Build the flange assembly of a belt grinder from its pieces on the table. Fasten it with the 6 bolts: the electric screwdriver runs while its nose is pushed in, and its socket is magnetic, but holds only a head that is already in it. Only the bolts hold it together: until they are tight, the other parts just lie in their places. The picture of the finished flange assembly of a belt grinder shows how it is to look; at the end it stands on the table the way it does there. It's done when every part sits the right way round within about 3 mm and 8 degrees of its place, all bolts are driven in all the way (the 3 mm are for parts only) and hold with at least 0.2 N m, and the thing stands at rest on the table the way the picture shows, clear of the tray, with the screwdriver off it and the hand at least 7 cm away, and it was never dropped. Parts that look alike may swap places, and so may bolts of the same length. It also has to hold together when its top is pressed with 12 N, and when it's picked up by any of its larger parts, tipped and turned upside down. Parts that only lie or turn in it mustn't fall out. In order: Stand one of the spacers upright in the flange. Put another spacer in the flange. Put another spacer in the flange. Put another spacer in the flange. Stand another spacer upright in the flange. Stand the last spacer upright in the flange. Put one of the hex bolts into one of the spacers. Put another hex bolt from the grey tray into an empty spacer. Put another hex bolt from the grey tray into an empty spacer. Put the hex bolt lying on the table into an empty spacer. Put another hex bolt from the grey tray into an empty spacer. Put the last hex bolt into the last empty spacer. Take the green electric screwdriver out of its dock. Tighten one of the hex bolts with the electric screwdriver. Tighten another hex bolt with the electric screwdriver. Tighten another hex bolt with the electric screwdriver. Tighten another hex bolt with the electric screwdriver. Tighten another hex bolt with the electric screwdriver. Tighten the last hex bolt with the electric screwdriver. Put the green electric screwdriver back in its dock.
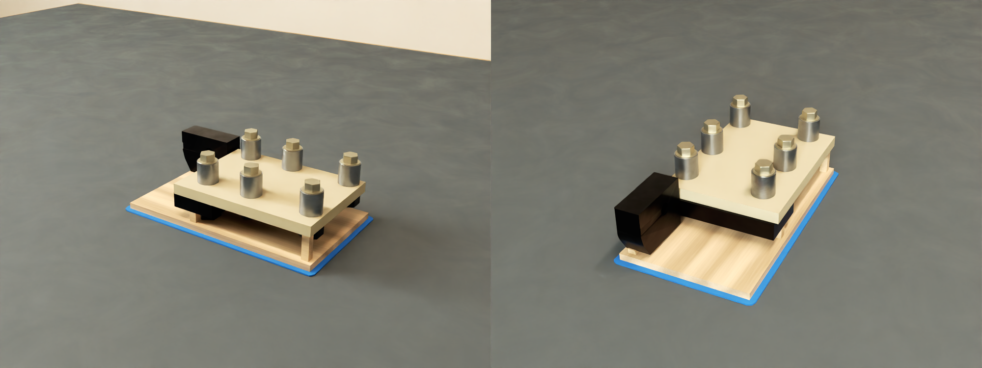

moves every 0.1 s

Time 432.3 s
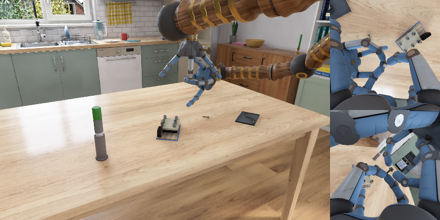C522 R530582534429500429429500571000t500491662i615500677m500509662r385500677e655557515 L530577535500600500492500400021t500520662i641500662m500480663r358500661e509508432

L499499498
Li503500498r496500496
Lr497500497
Lt500498501m500503500
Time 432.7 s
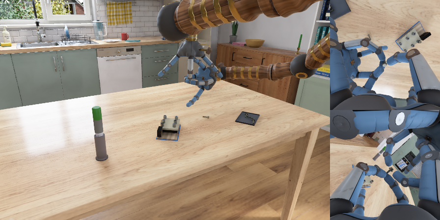C522 R530582534429500429429500571000t500491662i615500677m500509662r385500677e655557515 L530577534500600500492500400021t500520662i646500657m500479663r356500660e509508432

Lt500496501m500505500
Lt500495500m500505500
Lt500495500m500505500
Lt500495500m500505500
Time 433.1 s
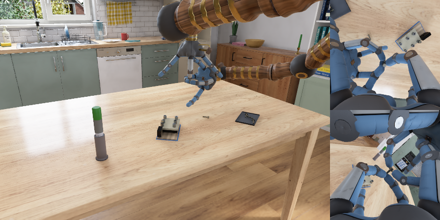C522 R530582534429500429429500571000t500491662i615500677m500509662r385500677e655557515 L530577534500600500492500400011t500515663i646500658m500484663r357500660e509508432

Lt500495500m500505500
Lt500499499m500501499
Lt500498497i499500501m500504496r498500498
Lt500497496i495500504m500505495r501500501
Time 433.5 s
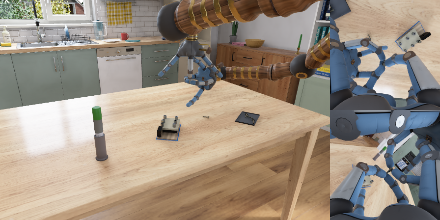C522 R530582534429500429429500571000t500491662i615500677m500509662r385500677e655557515 L530577534500600500492500400007t500513663i646500658m500487663r357500661e508508432

Li493500506m500504497r504500503
Lt500497498i493500506m500504498r504500504
Li492500506r504500503
Rm500494496 Li494500504r505500504
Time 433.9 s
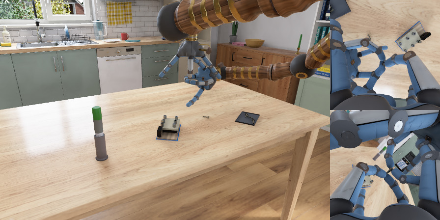C522 R530582534429500429429500571000t500491662i615500677m500509662r385500677e655557515 L530577535500600500492500400005t500513662i638500664m500488662r361500664e509508432

Li497500502r503500502
Li496500503
Li494500504
Li495500503r497500498
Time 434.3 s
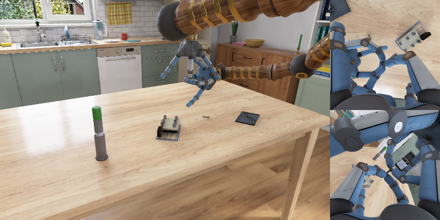C522 R530582534429500429429500571000t500491663i615500677m500509662r385500677e655557515 L530577535500600500492500400005t500513662i632500668m500488662r368500669e508508432

Li498500501
Li498500501
Li498500501
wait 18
Lm501503498
